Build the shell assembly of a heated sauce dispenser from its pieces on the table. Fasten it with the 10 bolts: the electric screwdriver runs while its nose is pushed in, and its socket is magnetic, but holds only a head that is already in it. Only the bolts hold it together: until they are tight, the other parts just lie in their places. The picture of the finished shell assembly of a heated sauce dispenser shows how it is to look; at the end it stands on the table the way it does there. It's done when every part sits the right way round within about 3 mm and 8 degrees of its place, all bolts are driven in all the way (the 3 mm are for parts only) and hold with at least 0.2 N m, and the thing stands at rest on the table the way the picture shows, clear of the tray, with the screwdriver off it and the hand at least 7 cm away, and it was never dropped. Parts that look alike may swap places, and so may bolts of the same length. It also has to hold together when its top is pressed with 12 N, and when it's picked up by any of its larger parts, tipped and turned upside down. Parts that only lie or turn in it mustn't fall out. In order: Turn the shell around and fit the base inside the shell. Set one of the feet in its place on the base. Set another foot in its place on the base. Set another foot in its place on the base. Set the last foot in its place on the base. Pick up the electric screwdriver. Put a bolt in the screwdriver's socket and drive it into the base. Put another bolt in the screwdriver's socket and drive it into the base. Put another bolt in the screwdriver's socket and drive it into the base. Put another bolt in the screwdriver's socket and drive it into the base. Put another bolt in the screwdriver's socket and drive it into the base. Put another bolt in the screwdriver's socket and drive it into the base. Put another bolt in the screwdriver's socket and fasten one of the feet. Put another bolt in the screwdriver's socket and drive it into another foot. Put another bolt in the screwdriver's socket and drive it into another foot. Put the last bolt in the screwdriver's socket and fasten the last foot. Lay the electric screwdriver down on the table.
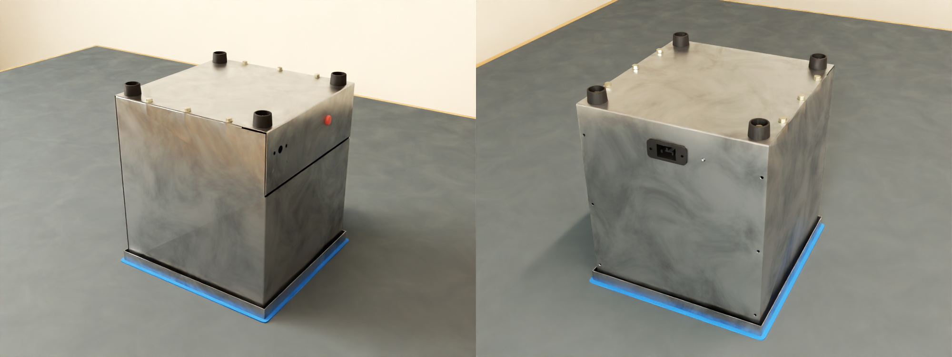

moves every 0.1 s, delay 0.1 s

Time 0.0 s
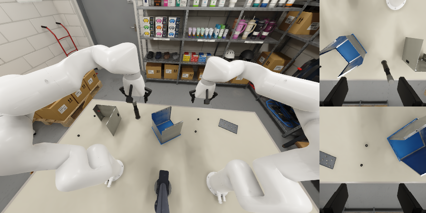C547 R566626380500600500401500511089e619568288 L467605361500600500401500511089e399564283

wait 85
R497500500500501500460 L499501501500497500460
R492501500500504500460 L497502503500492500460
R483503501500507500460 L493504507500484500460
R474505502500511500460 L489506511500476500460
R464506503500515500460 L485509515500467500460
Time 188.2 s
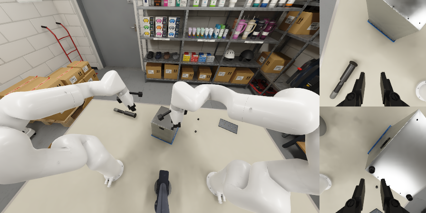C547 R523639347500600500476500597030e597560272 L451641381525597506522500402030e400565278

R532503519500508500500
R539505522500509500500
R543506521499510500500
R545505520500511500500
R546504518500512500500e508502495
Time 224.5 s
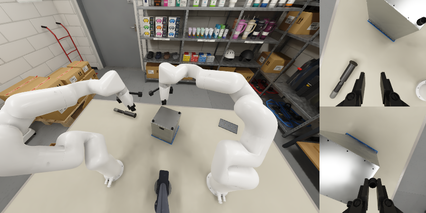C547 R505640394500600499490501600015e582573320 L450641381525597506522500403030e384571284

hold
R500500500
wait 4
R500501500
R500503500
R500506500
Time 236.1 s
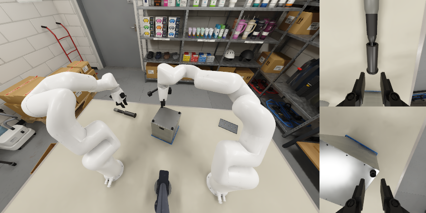C547 R504641394500600499490501600030e581574320 L420668413523597491536500593030e404567320

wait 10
R501499500500500500482 L500501500500500500534
R504496500 L500502500
R510492499 L500504499
R520490498500501500500 L500507499
R530491498500502500500 L500511500
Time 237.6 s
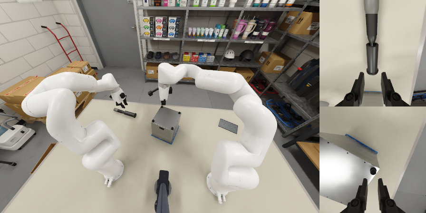C547 R506640394500600499491501600015e582573319 L420669413523597491536500593037e404567321

R541496497500504499500 L500514500
R547501495499506499500 L500515499
R550506494499508499500e510486470 L500515499
R551507496499509500500 L500515500
R551509495499510500500 L499516499
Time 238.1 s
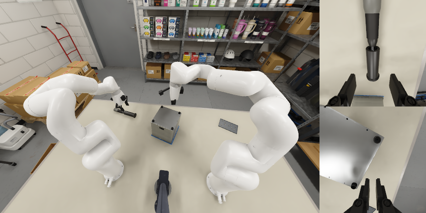C547 R526638392501600499499501600012e587565306 L420676413523597491536500593064e402569323

R550509495499510499500 L499517499
R551511495499510499500 L499518500
R552511496499510499500 L500520500
R552510496499510499500 L500521500
R551510495500510499500 L500521500
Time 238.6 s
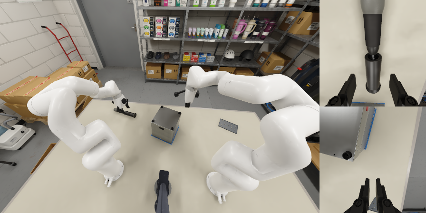C547 R553644390501600498517502599012e585561292 L420685413523597491536500593064e399572327

R551510495500510499500 L501519500
R551510495499509499500 L501516500
R551510496499509499500 L500513499
R551511495499510499500 L500509500
R551510495500510498500 L500505501
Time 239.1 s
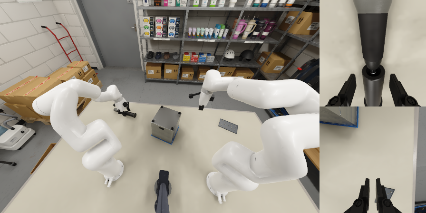C547 R579649388502600496533503594012e583560286 L420695413523597491536500593064e397575331

R551510494500510498500 L499504500500500500461
R552510494500510499500
R552511494500510499500
R551510495500510499500
R551510495500510498500
